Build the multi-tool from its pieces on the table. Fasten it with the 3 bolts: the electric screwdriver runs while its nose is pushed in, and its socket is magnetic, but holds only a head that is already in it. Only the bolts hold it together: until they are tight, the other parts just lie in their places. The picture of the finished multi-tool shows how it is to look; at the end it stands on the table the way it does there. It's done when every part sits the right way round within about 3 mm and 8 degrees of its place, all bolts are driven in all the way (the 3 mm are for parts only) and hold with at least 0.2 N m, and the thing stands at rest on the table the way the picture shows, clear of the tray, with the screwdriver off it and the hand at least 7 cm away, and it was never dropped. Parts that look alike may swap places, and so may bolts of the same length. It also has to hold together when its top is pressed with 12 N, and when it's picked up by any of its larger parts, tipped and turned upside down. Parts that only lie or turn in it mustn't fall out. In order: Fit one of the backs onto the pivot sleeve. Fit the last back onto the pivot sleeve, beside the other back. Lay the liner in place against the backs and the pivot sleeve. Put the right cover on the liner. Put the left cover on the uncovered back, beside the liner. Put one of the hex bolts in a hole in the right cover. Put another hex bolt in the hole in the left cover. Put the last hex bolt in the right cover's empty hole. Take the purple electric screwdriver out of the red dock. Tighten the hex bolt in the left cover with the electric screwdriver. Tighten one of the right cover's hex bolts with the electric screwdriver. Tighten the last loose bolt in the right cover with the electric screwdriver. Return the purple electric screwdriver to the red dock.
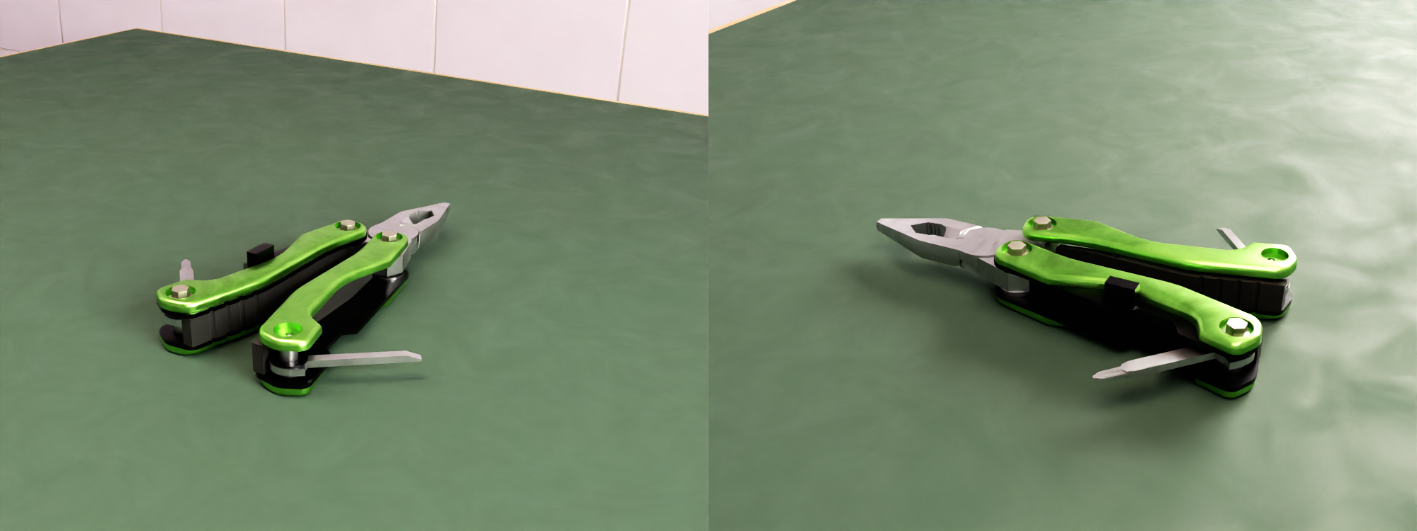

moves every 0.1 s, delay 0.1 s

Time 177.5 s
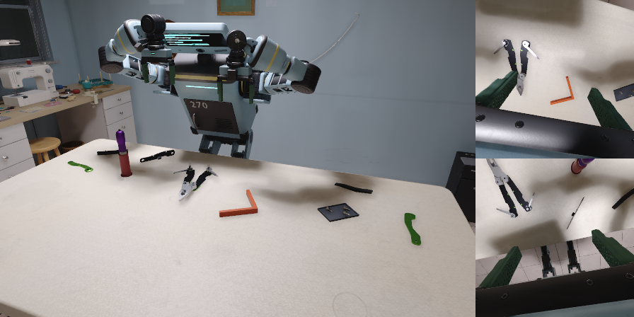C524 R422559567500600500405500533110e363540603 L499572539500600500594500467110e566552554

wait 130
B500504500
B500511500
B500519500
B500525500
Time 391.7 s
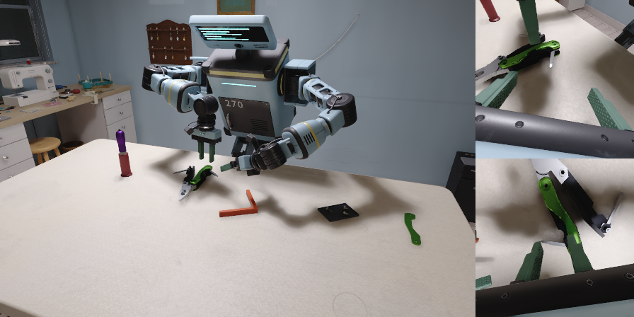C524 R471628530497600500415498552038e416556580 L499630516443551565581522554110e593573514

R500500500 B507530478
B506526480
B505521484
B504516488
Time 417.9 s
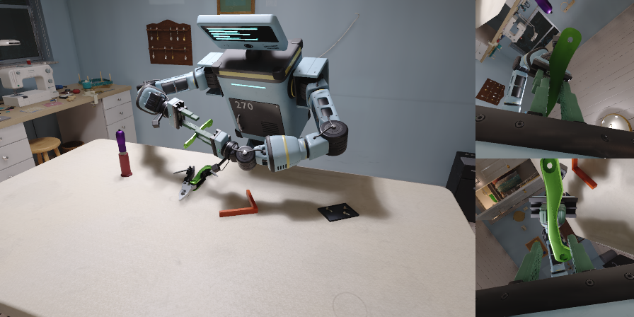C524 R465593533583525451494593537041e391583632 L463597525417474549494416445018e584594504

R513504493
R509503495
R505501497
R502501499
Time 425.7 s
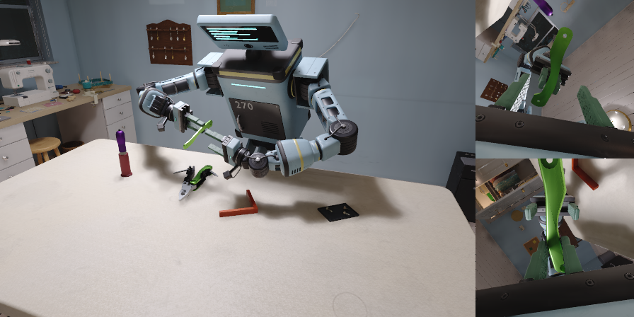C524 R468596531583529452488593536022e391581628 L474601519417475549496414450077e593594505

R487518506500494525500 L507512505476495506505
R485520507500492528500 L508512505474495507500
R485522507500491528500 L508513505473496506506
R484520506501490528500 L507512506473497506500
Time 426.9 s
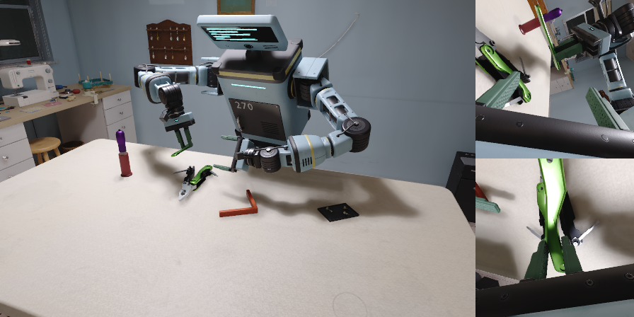C524 R449620540520597489402521506022e397558609 L483617526415510551528425560109e604592507

R488517505508487517500 L506510504479503505500
R491523505505493510500 L505507503485502503500
R494524503502497504500 L502503501491501502500
R497520502 L500502501
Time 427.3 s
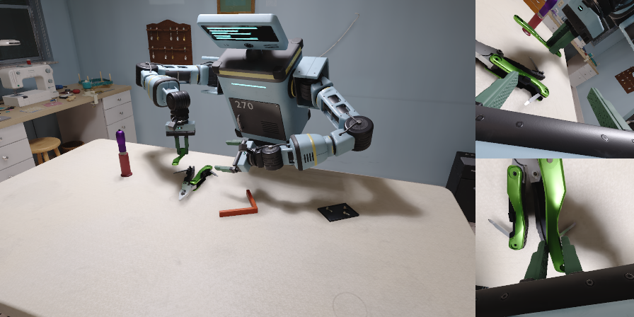C524 R444629542499600500400499492022e400558603 L486621527415518550535447577109e606591508

R499514501
L500500500
hold
hold
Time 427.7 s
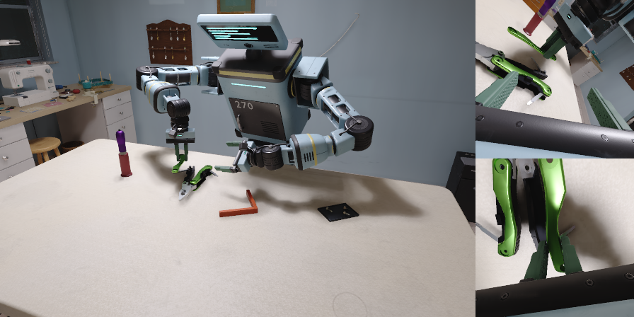C524 R443633542499600500400499492022e400560603 L486621527416518550535448578109e606591508

hold
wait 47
R503502500
R509506499500500501500
R514511498
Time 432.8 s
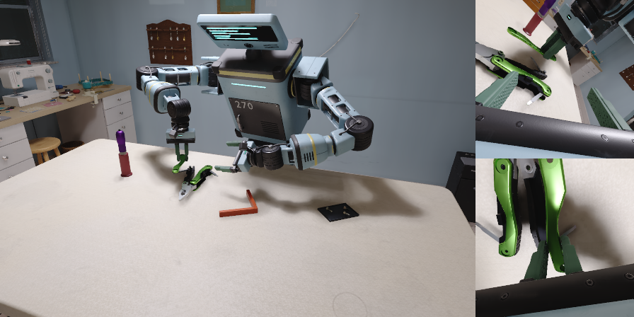C524 R445634542499600500400499492022e400561602 L486621527416518550535448578109e606591508

R518514497500499501500e510504485
R517515497
R511513497
R505511499500500500500
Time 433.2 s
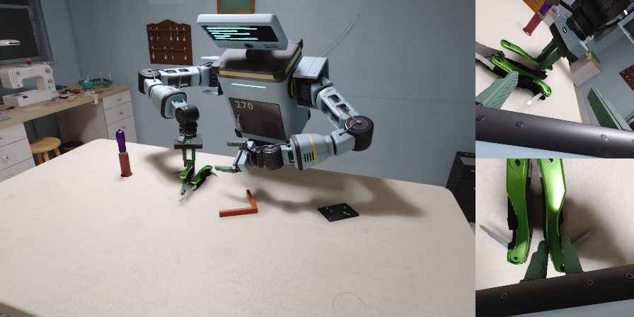C524 R452641541498600500400498491022e404563597 L486621527416518550535448578109e606591507

R501510500
R500508500
R500504500
R500501501
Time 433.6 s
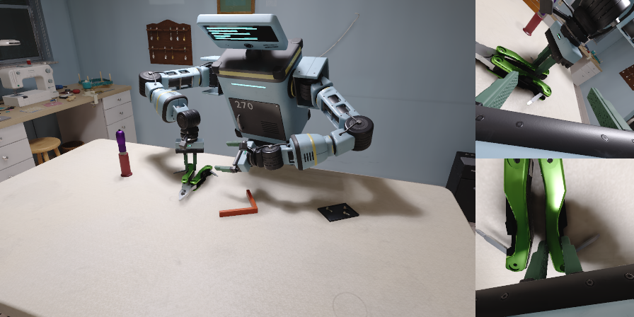C524 R452644541498600500400498491022e404565596 L486621527416518550535448578109e606591507

R500501501
hold
R499501500
R500502500
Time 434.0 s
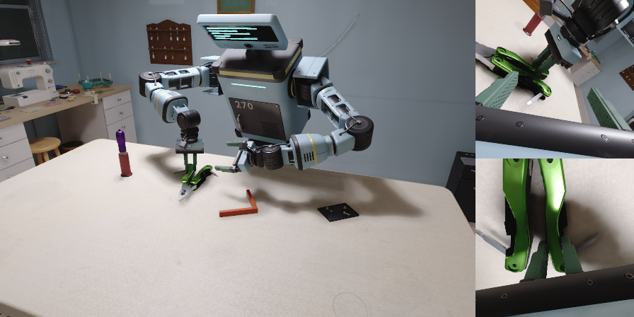C524 R452644541498600500400498491022e404565596 L486621527416518550535448578109e606591507

hold
R499502501
hold
hold
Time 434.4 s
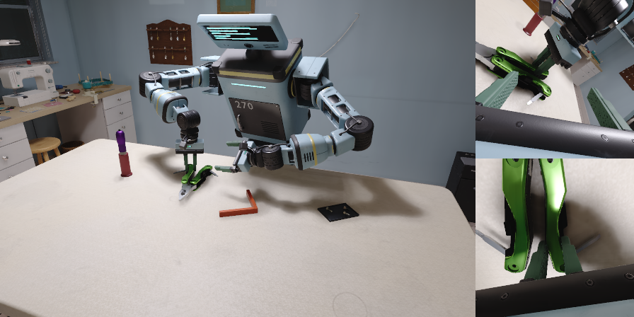C524 R452644541498600500400498491022e404566596 L486621527416518550535448578109e606591507

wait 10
R499502500500500500514
R499502500500500500507
hold
hold
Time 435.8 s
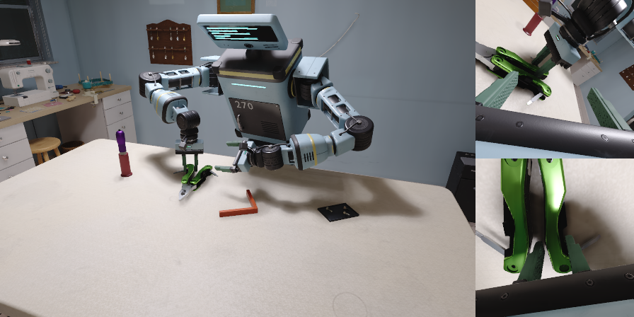C524 R452645541498600500400498491029e404566597 L486621527416518550535448578109e606591507

R500497501
R500490501
R499480500500500500506
R499471500
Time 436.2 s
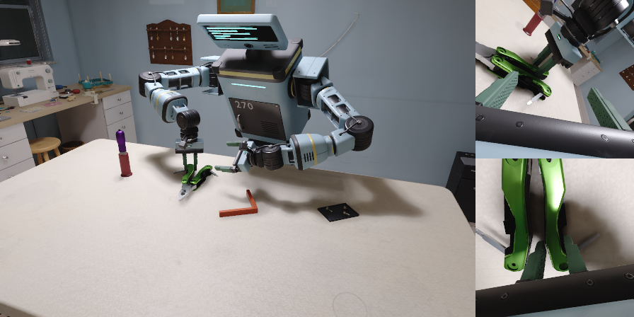C524 R452642541498600500400498491029e404564597 L486621527416518550535448578109e606591507

R500468499500500500508
R501473500
R501482500
R500491500
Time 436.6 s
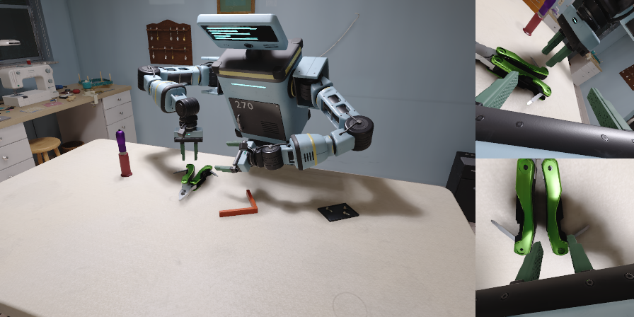C524 R452630541498600500400498491039e403558598 L486621527416518550535448578109e606591508

hold
hold
hold
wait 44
L503500498499500499500
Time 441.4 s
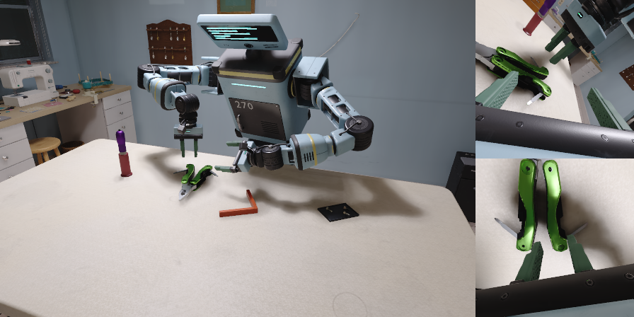C524 R452629541498600500400498491039e403558598 L486621527416518550535448578109e606591507

L510501495497501497500
L521502490494501494496
L535504483491501490500
L544504478488501487494
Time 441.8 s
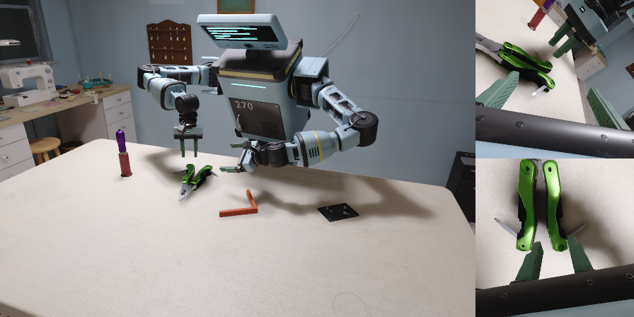C524 R451629541498600500400498491039e403558598 L494622523418530549532452582105e612584508

L547503477487502486500
L547503477486503486496
L547503478487503485500
L548503477487503485495e523478512
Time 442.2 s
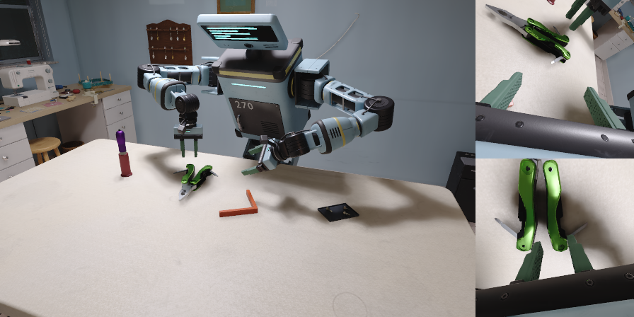C524 R452629541498600500400498491039e403558599 L515623512429555543525463590097e625572512

Re501496498 L548503476487503485500
L549503475487504485496e518488513
Re501497499 L549502476487504484500
L549502475487504484496e514490512
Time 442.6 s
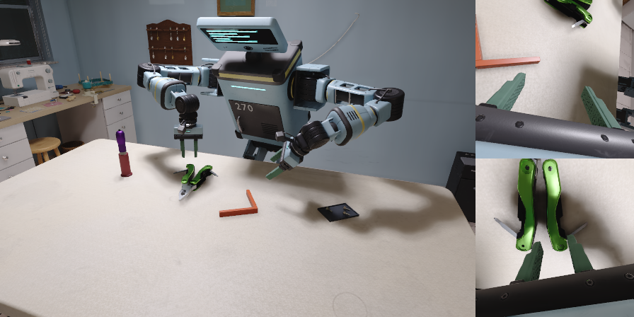C524 R452628541498600500400498491039e403556598 L536624502445577533523476594088e634567518

L550505476489505484500
L549501474488505485496
L550503476488505484500
L550500475488505483496
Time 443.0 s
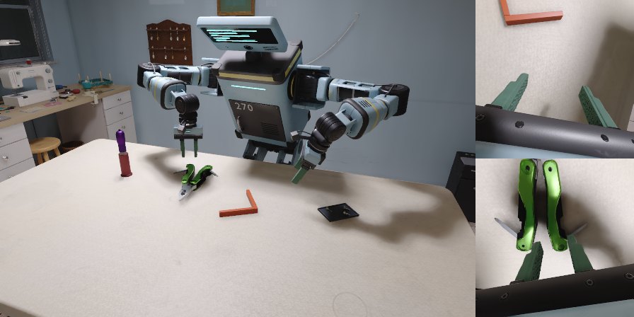C524 R452629541498600500400498491039e403556598 L557625491466592521525488596080e639565523

L550500475489505483500e507496508
Re500503499 L550500474490505484496
L550500474490505484500e506498507
Re500503500 L544500478491504485500
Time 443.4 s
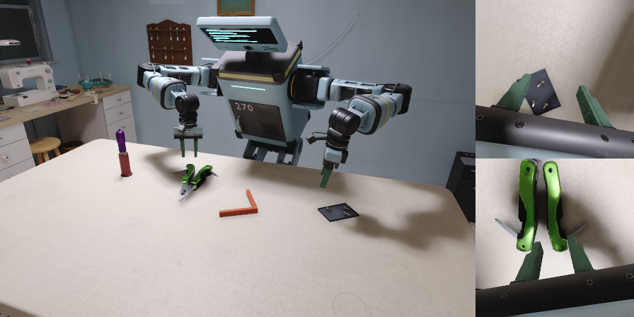C524 R452629542498600501400498491039e403557598 L579626481489599508530496595072e643565527

L529497483493503489500
L517503492497502493500
L506500495
L501500499499501499503
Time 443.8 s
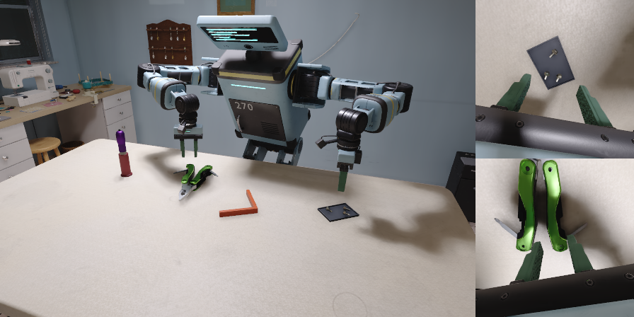C524 R451629541498600500400498491039e403557598 L587625476500600501533499595072e643564528

hold
L500500500500500500500
L500500500500500500495
hold
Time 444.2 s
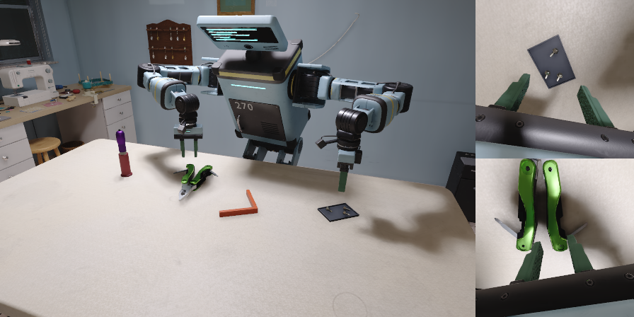C524 R452629541498600500400498491039e403557598 L587625476500600501533499594070e643564528

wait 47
L500500499500500500493
L502502497499500498500
L504505495498502494475
L506511492497504490500
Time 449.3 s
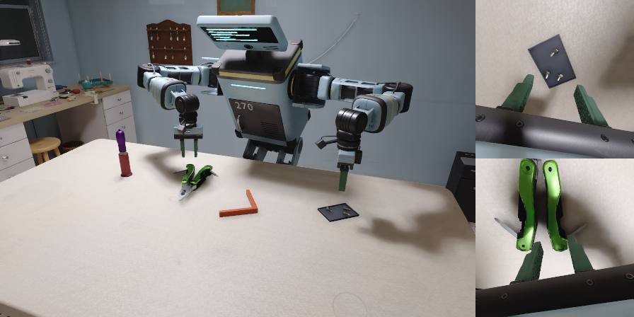C524 R452629541498600500400498491039e403557598 L588626475503600499534500594056e643564527

L508517490495504488500
L506522491497503491500
L504524495
L502521497
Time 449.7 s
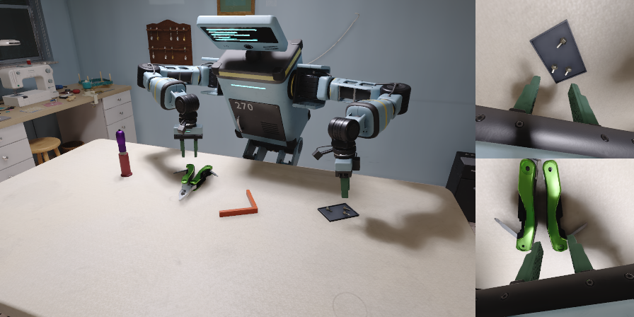C524 R451629541498600500400498491039e403557598 L590634471516599495538499592045e639565523

L501514499
L500507500
hold
hold
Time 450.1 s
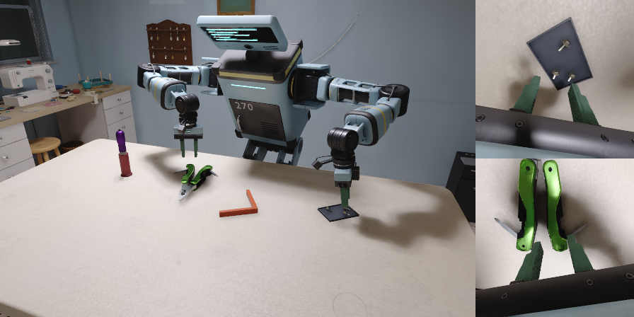C524 R452629541498600500400498491039e403557598 L591639471516599495538499592045e639566523

hold
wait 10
L500502500499500500487
L500509500
L500517501500499500478
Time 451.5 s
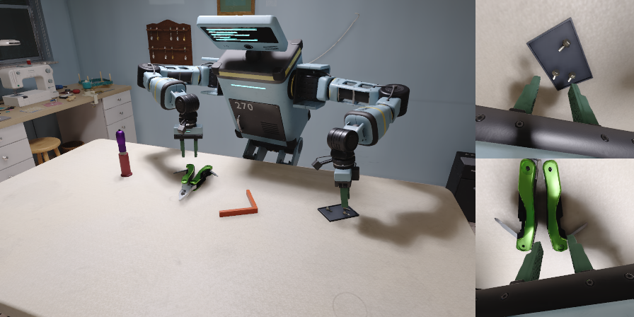C524 R452629541498600500400498491039e403557598 L591640471516598494538500592037e639566523

L499520500500499500500
L499520499
L500516499
L500511499
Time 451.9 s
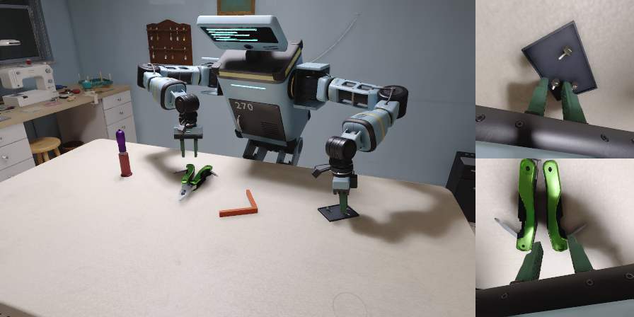C524 R452629541498600500400498491039e403557598 L591648471516598494537499593022e637568521

L500506500
L500502500500500500503
hold
L500501500500500500476
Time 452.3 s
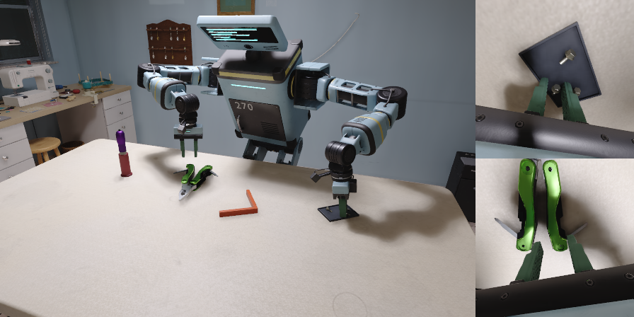C524 R452629541498600500400498491039e403557598 L591650471516598494537500593025e636568521

hold
L500501500500500500500
hold
hold
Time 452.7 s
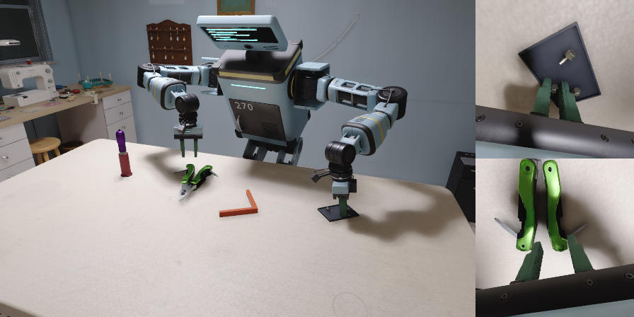C524 R452629541498600500400498491039e403557598 L590650471516598493537500593013e636568521

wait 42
R500500500500501500510 L500498500
R497499503499503496500 L501491501
R493499507497506491526 L499480502
R487499514495510485500 L494466505
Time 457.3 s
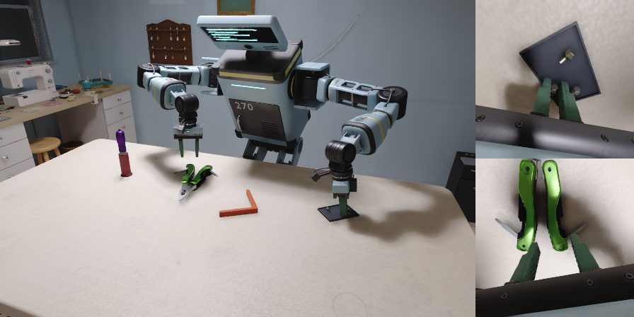C524 R451628542502600499400502494055e400558603 L591647471516598493537500593013e638567522

R483498518494514479538 L487458509502501501500
R481497519494515476500 L473467518507503505500
R482497517495514477522 L461483527512505508500e491493491
R486498513497511482500 L454493531513506510500
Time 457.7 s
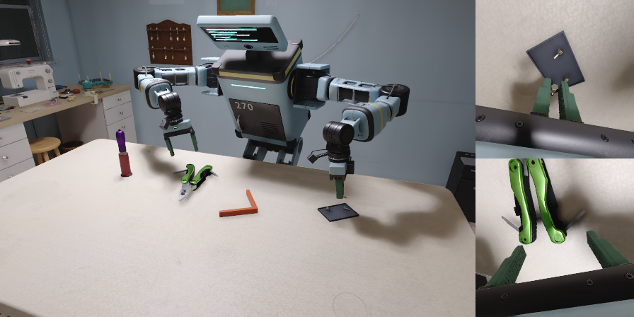C524 R443628550531594487406533512107e390565627 L582633477511599499540496591013e637565521

R491499508498506488500 L453498531512506510500
R496500504500503494500 L452500532512506510500
L451498531512506511500e481499484
L450498531512506511500
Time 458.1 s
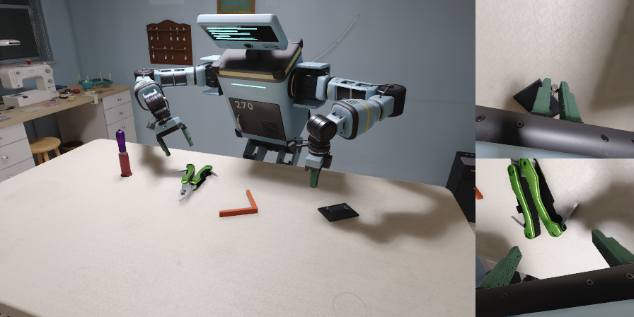C524 R440627553544588482414547519110e388567634 L562631491497599517550487586013e630564515

L450497531511505511500
L451497531510505512500
L452498530510505512500
L452497530510505512500
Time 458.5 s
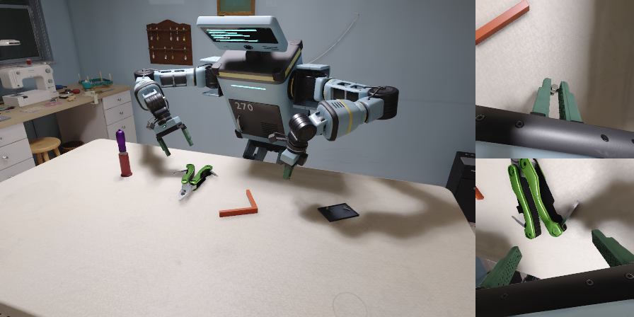C524 R440627553544588482414547519110e388568634 L540630504484593533560482578013e620566509

L452496531510505512500e475505488
L453496531510505513500
L452496530510504514500
L452498531509504513500e472514489
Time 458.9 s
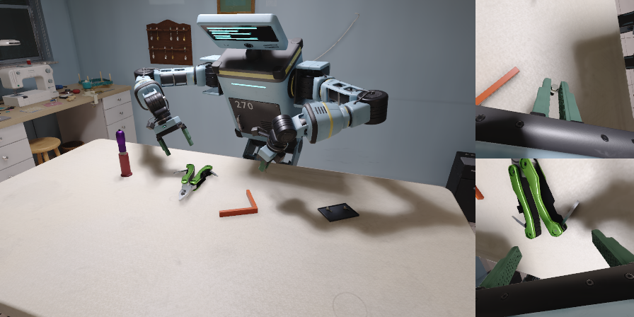C524 R440627553544588482414547519110e389567634 L520628518471583548569483571013e609570504

L450496530508504513500
L452495529509504513500
L452494528509503514500
L453496529508503514500e468519498
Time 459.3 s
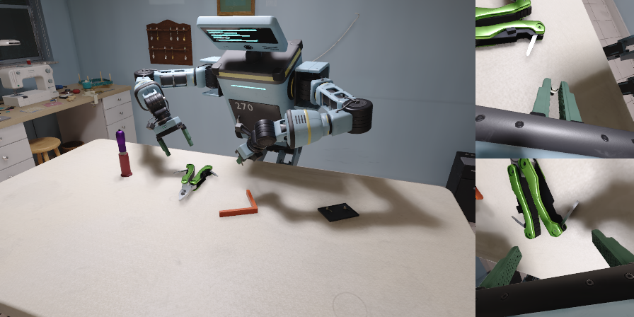C524 R440627553543588482414546519110e388568634 L499626531460569561576487564013e595577500

L451496529508503515500
L450497529508502515500
L455503528508501514500
L465510522506501511500e474527507
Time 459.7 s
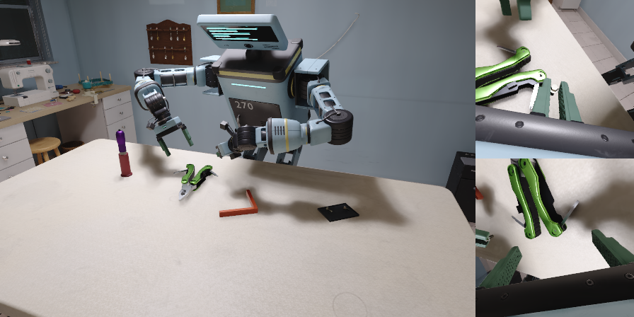C524 R440627553544588482414547519110e389567634 L478625544450551570580496559013e580588502

L478518515503501508500
L489521507501500504500
L496519503
L499511500
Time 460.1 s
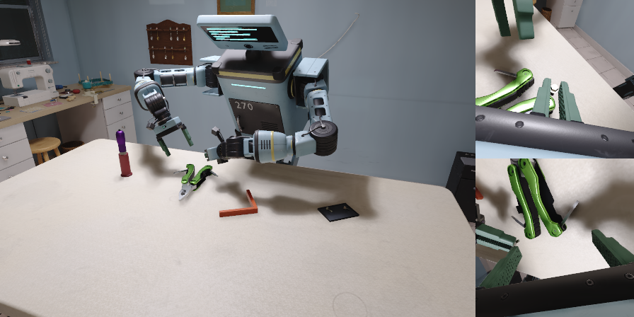C524 R440627553544588482414546519110e389567634 L470632550447542573581501559013e575596505

hold
hold
hold
hold
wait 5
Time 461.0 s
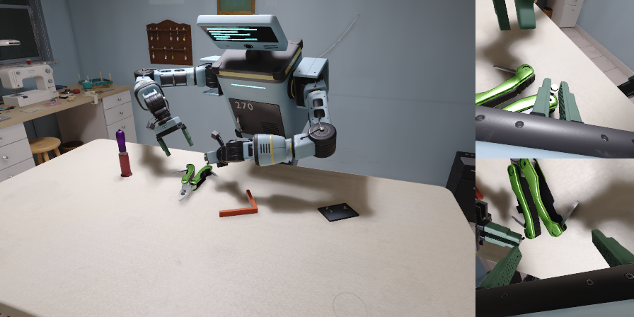C524 R440627553544588482414546519110e389567634 L470634550447543573581501559013e575597505

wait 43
L500503500
L500507501
L500509501
L499509500
L499507499
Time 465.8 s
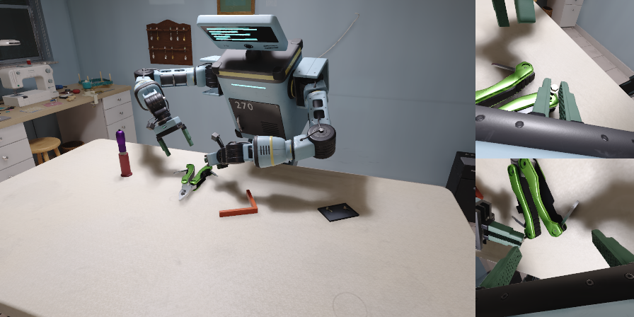C524 R440627553544588482414546519110e389567634 L469636550447543573581501559013e574599506

L499505499
L500503500
L500503500
L500503500
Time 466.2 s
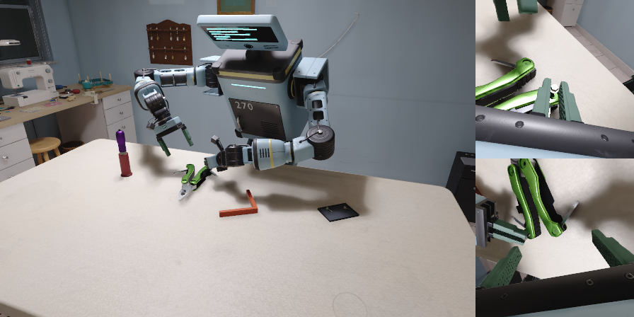C524 R440627553544588482414546519110e389567634 L469639550447543573581501559013e574600506

L499504499
L500505500
L500505500
hold
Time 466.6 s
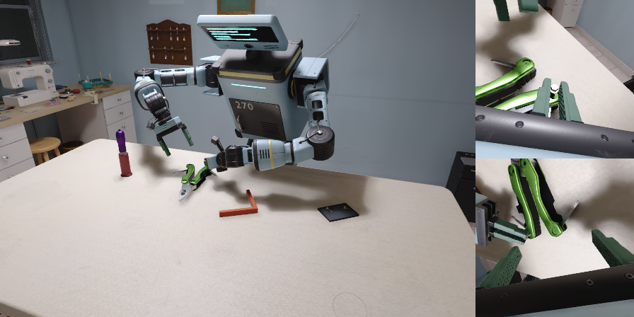C524 R440627553543588482414546519110e389567634 L469639550446542573581501559013e574600506

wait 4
L500503500
L500502500
hold
L499501501
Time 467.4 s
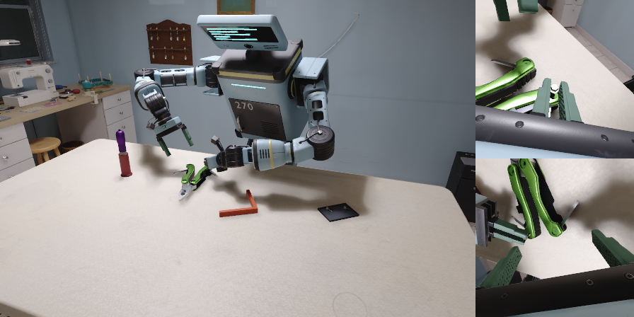C524 R440627553544588482414546519110e389567634 L469639550446542573581501559013e574600506

L499501500
L500502499
L501502498
L502502498
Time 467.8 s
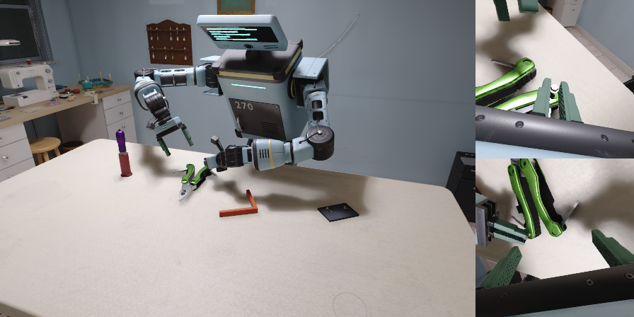C524 R440627553544588482414546519110e389567634 L469639550446542573581501559013e574600506

L502502499
L502502500
L502502501
hold
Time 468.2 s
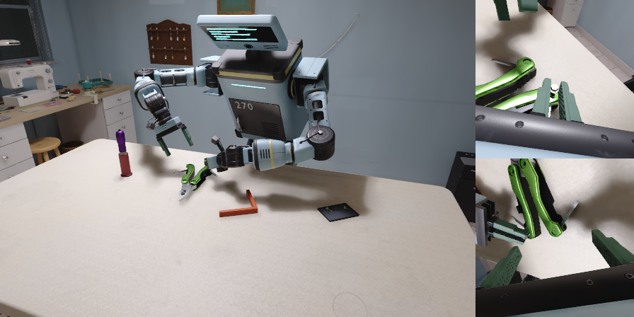C524 R440627553544588482414547519110e389567634 L470639550446542573581501559013e574600506

L500501501
L499500501
L499499501
L498499501
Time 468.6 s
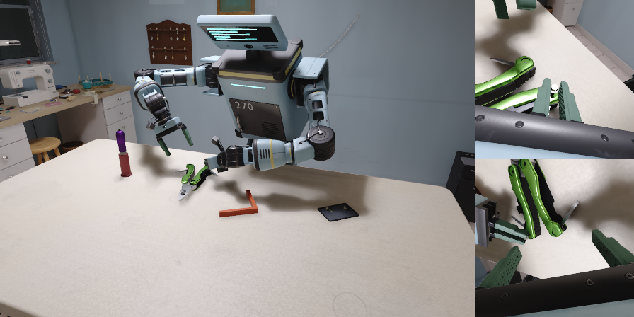C524 R440627553544588482414546519110e389567634 L469639550447543573581501559013e574600506

L498500500
L497500500500500500500
L498500500
L499500499
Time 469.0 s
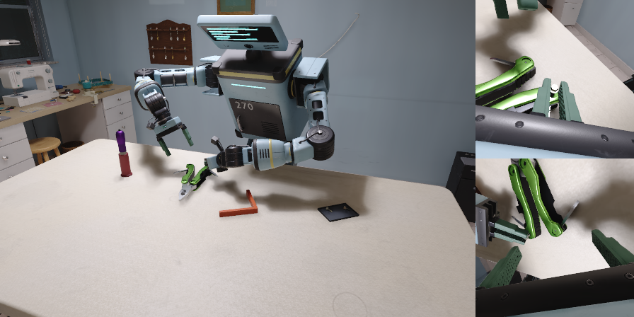C524 R440627553543588482414546519110e389567634 L469639550447543573581500559013e574600506

L500501499
L500502500
L500502500
hold
